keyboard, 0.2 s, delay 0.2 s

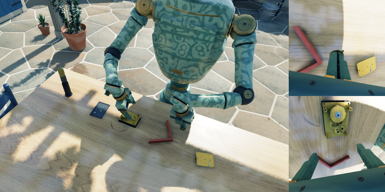R -43 851 708, 38 92 7, 18 -15 97, 90. L 231 886 633, 23 97 2, 82 -19 -54, 3. Base. Camera 983, 2 72 69, 100 -3 0

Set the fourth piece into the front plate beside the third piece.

L> a34 r2 w3 i4 e6 j3 x2
